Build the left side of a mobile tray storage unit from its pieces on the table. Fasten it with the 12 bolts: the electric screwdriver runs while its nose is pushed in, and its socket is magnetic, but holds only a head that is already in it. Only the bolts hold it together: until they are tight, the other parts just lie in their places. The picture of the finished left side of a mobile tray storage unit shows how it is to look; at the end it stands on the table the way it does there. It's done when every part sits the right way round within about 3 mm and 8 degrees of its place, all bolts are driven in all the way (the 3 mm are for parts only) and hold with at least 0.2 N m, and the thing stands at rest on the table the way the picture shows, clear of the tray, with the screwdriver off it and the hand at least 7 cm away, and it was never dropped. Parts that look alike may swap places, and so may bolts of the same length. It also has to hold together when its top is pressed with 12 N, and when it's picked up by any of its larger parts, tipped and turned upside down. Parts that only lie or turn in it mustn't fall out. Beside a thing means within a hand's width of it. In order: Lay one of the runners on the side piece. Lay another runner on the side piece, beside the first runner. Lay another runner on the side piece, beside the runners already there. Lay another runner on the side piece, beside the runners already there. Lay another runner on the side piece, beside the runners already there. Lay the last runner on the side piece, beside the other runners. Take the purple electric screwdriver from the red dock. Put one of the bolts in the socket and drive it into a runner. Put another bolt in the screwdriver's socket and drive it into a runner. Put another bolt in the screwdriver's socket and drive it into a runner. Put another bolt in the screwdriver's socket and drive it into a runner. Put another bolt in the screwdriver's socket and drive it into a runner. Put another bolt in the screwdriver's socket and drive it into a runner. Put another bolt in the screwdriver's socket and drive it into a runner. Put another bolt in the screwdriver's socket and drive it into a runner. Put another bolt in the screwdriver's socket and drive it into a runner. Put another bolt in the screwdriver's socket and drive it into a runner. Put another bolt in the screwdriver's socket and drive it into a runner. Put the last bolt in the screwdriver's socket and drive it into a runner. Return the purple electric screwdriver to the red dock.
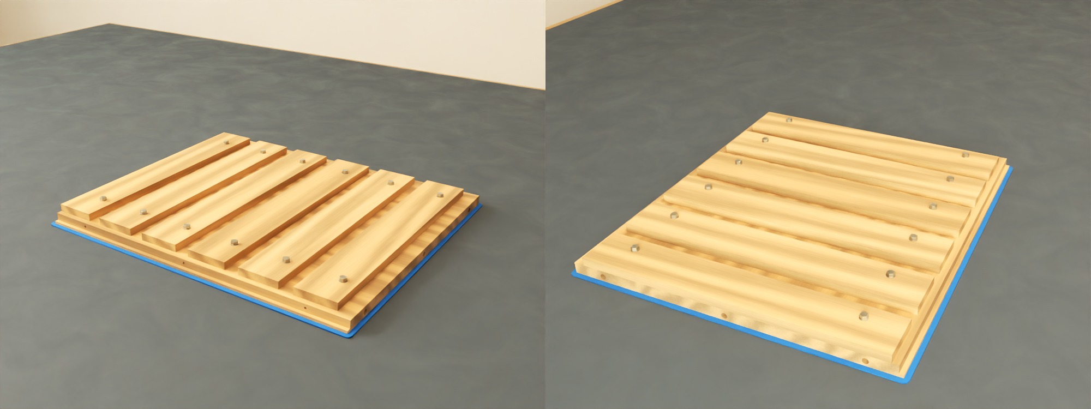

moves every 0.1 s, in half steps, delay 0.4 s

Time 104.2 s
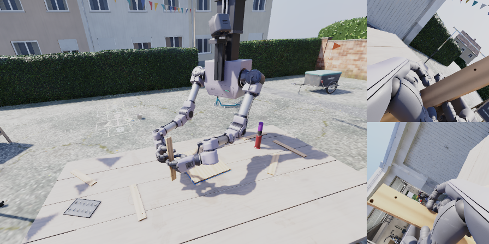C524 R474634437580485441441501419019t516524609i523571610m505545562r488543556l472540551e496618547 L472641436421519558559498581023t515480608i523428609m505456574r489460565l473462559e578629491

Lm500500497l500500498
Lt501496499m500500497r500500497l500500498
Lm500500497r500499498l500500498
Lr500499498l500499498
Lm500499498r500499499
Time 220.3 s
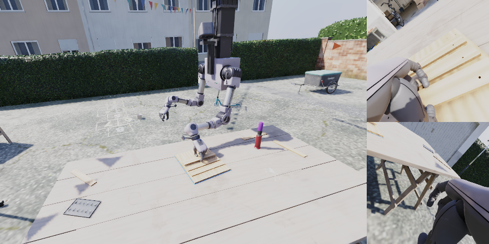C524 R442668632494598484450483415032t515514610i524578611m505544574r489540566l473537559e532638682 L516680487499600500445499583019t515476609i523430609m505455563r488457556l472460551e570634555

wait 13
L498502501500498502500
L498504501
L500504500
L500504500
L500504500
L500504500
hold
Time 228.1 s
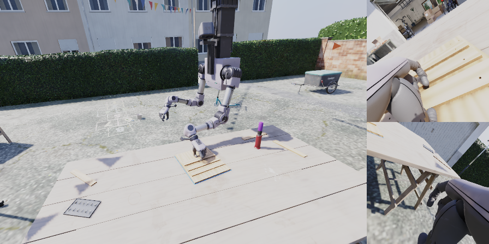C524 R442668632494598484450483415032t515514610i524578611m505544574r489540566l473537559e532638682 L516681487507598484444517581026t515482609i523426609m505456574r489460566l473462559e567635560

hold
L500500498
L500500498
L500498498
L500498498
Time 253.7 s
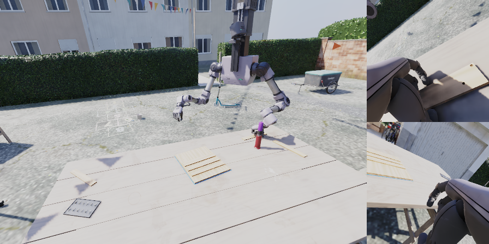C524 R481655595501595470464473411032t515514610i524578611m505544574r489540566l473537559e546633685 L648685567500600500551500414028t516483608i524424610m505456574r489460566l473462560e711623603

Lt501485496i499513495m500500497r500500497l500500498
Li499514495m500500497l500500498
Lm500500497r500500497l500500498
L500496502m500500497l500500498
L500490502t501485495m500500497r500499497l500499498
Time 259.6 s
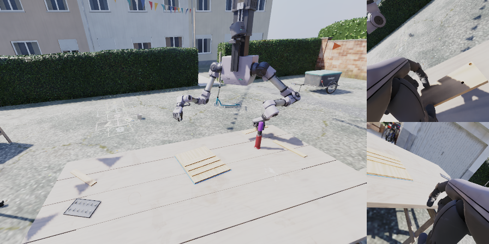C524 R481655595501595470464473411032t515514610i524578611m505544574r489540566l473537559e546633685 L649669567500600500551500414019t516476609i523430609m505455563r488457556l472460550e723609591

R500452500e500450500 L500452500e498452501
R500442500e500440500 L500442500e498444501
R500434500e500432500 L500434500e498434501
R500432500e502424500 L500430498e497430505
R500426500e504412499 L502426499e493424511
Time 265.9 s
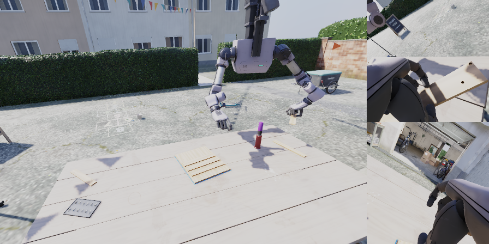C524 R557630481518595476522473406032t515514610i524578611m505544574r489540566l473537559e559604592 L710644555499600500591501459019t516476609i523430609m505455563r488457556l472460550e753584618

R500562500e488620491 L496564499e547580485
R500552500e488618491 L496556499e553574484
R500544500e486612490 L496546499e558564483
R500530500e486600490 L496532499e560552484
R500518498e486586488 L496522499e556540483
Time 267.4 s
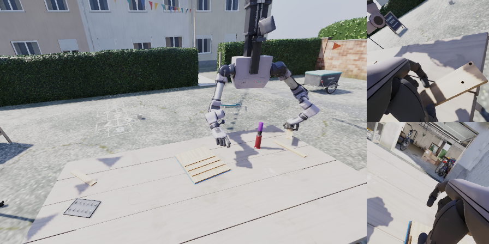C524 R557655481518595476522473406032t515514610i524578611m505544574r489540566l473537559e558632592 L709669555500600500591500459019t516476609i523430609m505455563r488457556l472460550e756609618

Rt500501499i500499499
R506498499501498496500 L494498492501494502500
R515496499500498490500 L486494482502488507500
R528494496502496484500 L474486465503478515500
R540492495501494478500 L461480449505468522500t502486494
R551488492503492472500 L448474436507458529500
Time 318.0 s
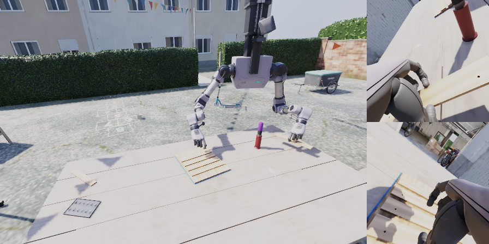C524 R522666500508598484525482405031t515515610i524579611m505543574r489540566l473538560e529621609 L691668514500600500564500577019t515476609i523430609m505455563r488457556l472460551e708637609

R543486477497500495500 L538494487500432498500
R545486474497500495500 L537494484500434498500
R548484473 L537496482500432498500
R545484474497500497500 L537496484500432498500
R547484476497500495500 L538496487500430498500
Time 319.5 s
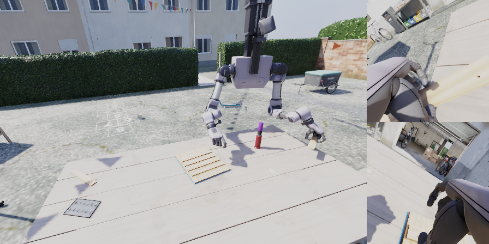C524 R554655483518596477523473406031t515515610i524579611m505543574r489540566l473538560e554632594 L722663502500600501408499539019t515476609i523430609m505455563r488457556l472460551e692637592

R509496496499500498500 L524498494502458499500
L518498494502470499500
R500500500500500500500 L511498497500484500500
L504498499500494500500
hold
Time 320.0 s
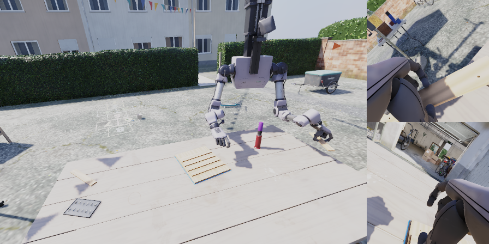C524 R558654481519595476522473406031t515515610i524579611m505543574r489540566l473538560e558632591 L730663499500600501400500491019t515476609i523430609m505455563r488457556l472460551e696633576

hold
hold
Lt503485494
R500496500 L500496500
R500486500e500488500 L500488500e500486500
R500474500e500472500 L500474498e500472500
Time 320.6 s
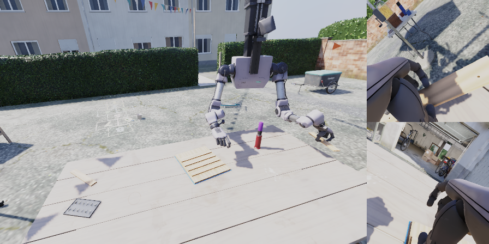C524 R557654481518595477522473406031t515515610i524579611m505543574r489540566l473538560e558632591 L731662499500600501401500487019t515476609i523430609m505455563r488457556l472460551e697632574

R500462500e500458502 L500460498e500458500
R500452500e500450502 L500450500e500450500
R500442500e500440500 L500442500e500440500
R500434500e500432500 L500434500e500432500
R500430500e501422502 L500430500e500422502
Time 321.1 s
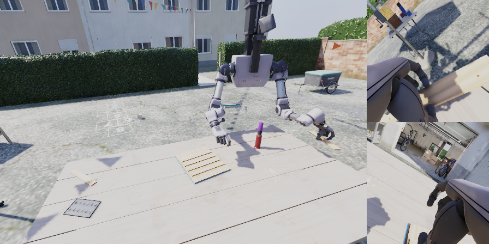C524 R557649481518595477522473406031t515515610i524579611m505543574r489540566l473538560e558627591 L731657498500600501401500487019t516476609i523430609m505455563r488457556l472460551e697627574

R500428500e503412503 L500428500e499412504
R500428500e505404505 L500428500e499404506
R500430500e507396506 L500430498e498396508
R500436500e510394509 L500438500e497394512
R500444500e512394511 L500446500e496394516
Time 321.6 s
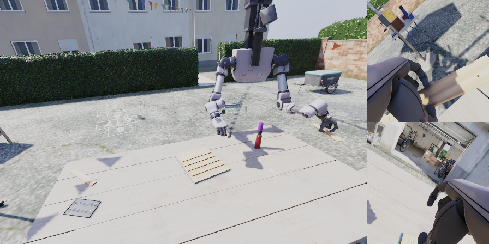C524 R557632481518595477522473406031t515515610i524579611m505543574r489540566l473538560e557614590 L731640499500600502401500487019t516476609i523430609m505455563r488457556l472460551e697614573

R500458500e513402514 L500458502e496402517
R500468500e513410514 L500466502e496410517
R500482500e513426514 L500480500e496426517
Re512446511 Le497446514
Re508466508 Le497464512
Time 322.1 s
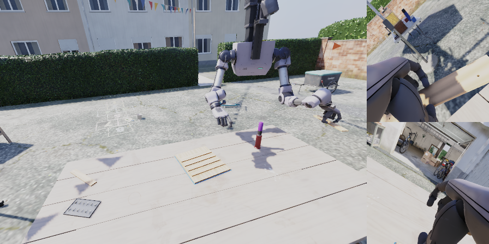C524 R557617481518596477522473406031t515515610i524579611m505543574r489540566l473538560e556601590 L731625498500600502401500487019t516476609i523430609m505455563r488457556l472460551e697601571

hold
Lt502485494
hold
R500496500
L500498500
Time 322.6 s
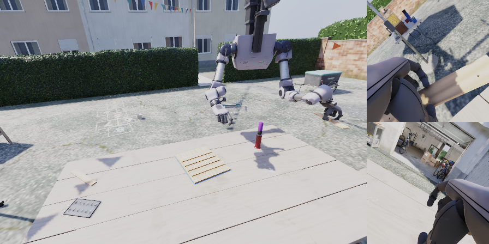C524 R557614481518595477522473406031t515515610i524579611m505543574r489540566l473538560e558592591 L731622498500600502401500487019t516476609i523430609m505455563r488457556l472460551e697591574

B499496492
B498489478
B496481460
B494475446
B492470436
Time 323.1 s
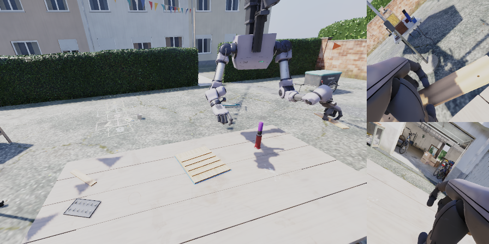C524 R556614481518595476522473406031t515515610i524579611m505543574r489540566l473538560e557592592 L731622498500600501401501487019t516476609i523430609m505455563r488457556l472460551e696592573

B492467430
B492467430
B492469436
B494474446
B496482461
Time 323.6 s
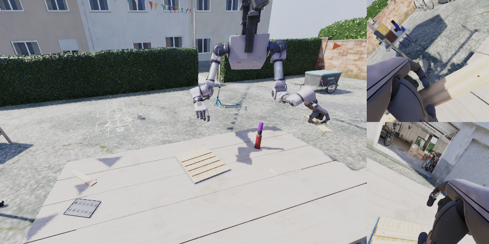C524 R513614508513595473501473404031t515515610i524579611m505543574r489540566l473538560e541592613 L686622486501600502400500509019t516476609i523430609m505455563r488457556l472460551e673592567

B498490477
B499495489
B501493485
B503484470
B504475452
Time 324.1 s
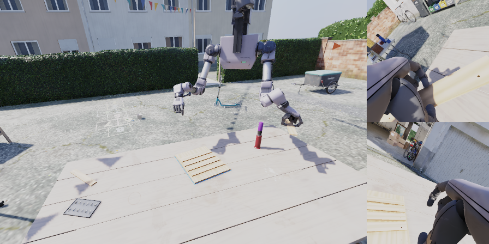C524 R487614532509595471486473405031t515515610i524579611m505543574r489540566l473538560e529592634 L655622484501600501403501524019t516476609i523430609m505455563r488457556l472460551e652592566

R493498502 B504467438
B504464432
B504463430
B504466435
B504471444
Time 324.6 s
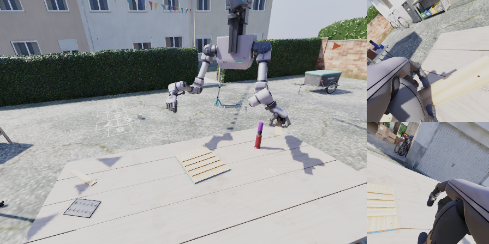C524 R464614555504595470472473408031t515515610i524579611m505543574r489540566l473538560e521592647 L623622482501600501408500538019t516476609i523430609m505455563r488457556l472460551e635592565

B503478458
B502487475
B501495489
B504495486
B508488470
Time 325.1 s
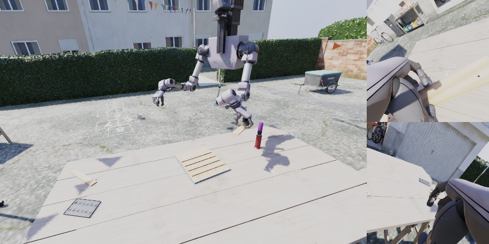C524 R438614590499595470455473415031t515515610i524579611m505543574r489540566l473538560e511592673 L580622489501600501417501555019t516476609i523430609m505455563r488457556l472460551e604592568

B512480452
B514474439
B516470432
B516470430
B516470432
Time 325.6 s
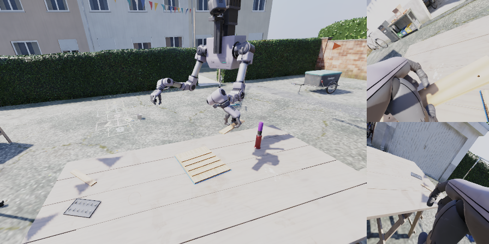C524 R425614610495595471446473421031t515515610i524579611m505543574r489540566l473538560e509592682 L555622493501600501424500565019t516476609i523430609m505455563r488457556l472460551e591592569

B514475441
B511481455
B507488470
B503495488
hold
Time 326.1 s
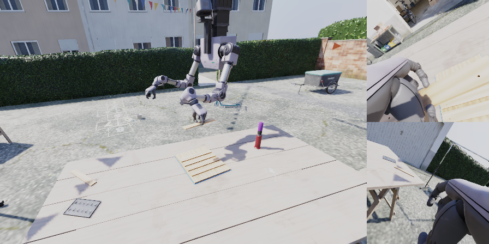C524 R408614652489595472430473434031t515515610i524579611m505543574r489540566l473538560e504592706 L510622510502600501439500579019t516476609i523430609m505455563r488457556l472460551e558592577

hold
hold
hold
hold
hold
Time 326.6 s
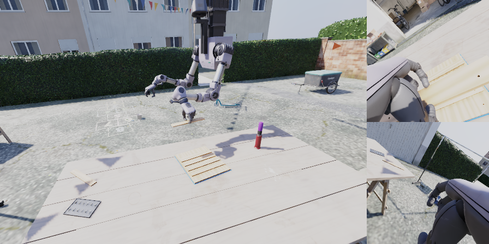C524 R405614662488595473427473438031t515515610i524579611m505543574r489540566l473538560e504592712 L500622515502600500443501582019t516476609i523430609m505455563r488457556l472460551e551592579

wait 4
R500502500 L500502500
R500508500 L500508500
R500520500e500522500 L500520500e500522500
R500534500e500538500 L500534500e500538500
R500546500e498552501 L500546500e498552500
R500552500e500558500 L500552500e500558500
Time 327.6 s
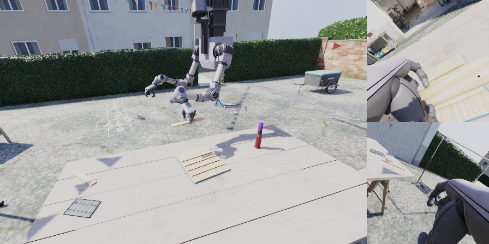C524 R405614662487595473427473438031t515515610i524579611m505543574r489540566l473538560e504592711 L499623515501600500444500583019t516476609i523430609m505455563r488457556l472460551e551592580

R500562500e500566500 L500562500e500566500
R500570500e498576501 L500568500e498576500
R500574500e498586501 L500572500e499586498
R500572500e495594503 L500572500e497594497
R500570500e493602504 L500572500e495604495
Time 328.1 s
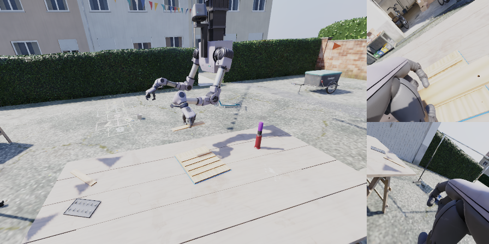C524 R405625662487595473427473438031t515515610i524579611m505543574r489540566l473538560e505604711 L499633515501600500444500583019t516476609i523430609m505455563r488457556l472460551e551603580

R500564500e491606504 L500564500e493606494
R500558500e488608505 L500558500e492608492
R500548500e488606505 L498548500e490606491
R500536500e486596507 L498536500e490596491
R498526500e486584505 L498524500e490584489
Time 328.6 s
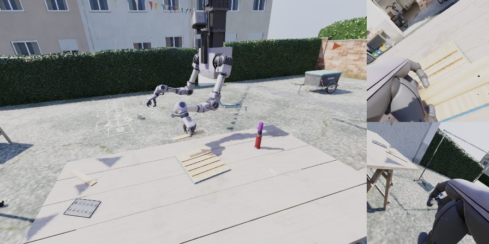C524 R405646662487595473427473438031t515515610i524579611m505543574r489540566l473538560e506617711 L499654515501600500444500583019t516476609i523430609m505455563r488457556l472460551e552616581

Re486566505 Le492566490
Re488546505 Le492546492
hold
hold
hold
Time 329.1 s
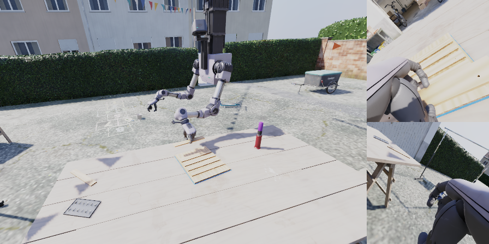C524 R405654662487595473426473438031t515515610i524579611m505543574r489540566l473538560e505629711 L499662515501600500444500583019t516476609i523430609m505455563r488457556l472460551e552629580

hold
hold
L500504500
L502514499
L503528497
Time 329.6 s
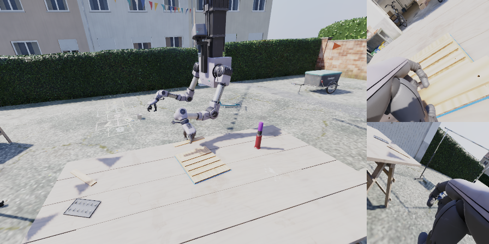C524 R405654662487595473427473438031t515515610i524579611m505543574r489540566l473538560e504632712 L499662515501600500444500583019t516476609i523430609m505455563r488457556l472460551e551632580

L505540497
L505544497500498500500
L504540499
L502530499
L500516500
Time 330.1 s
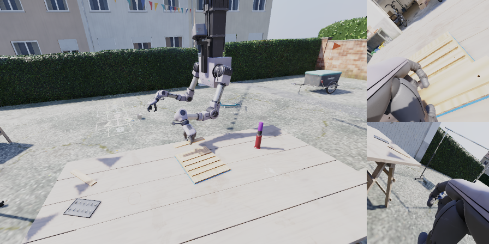C524 R405654662487595473427473438031t515515610i524579611m505543574r489540566l473538560e504632711 L500666515502600501443500582019t516476609i523430609m505455563r488457556l472460551e552632580

Li499516493
L500500500
hold
Li499515493
Lt503485494
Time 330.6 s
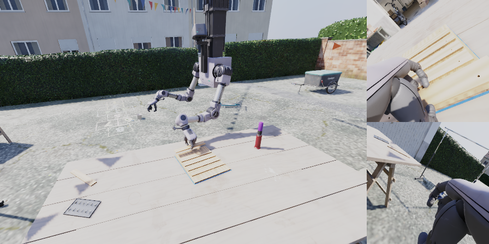C524 R405654662487595473427473438031t515515610i524579611m505543574r489540566l473538560e504632711 L500674514501600501443500582019t515476609i523430609m505455563r488457556l472460551e553632580

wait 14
L502502499
L507508496
L511514490498502500500
L515518489498504500500
L515520489
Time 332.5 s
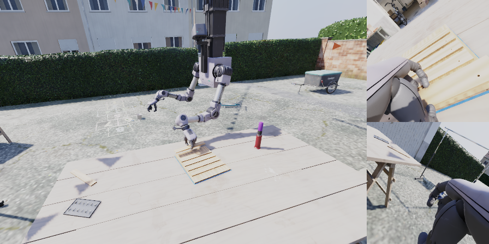C524 R405654662487595473427473438031t515515610i524579611m505543574r489540566l473538560e504632711 L501674514501600501443500582019t516476609i523430609m505455563r488457556l472460551e553632580

L515522489500502500500
L511520490500502500500
L508514494
L502508499
hold
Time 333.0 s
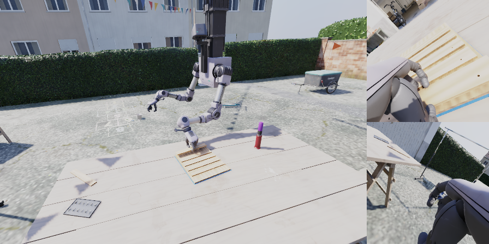C524 R405654662487595473427473438031t515515610i524579611m505543574r489540566l473538560e504632711 L504678512502600500444501583019t516476609i523430609m505455563r488457556l472460551e557633579

hold
hold
hold
hold
L500500500
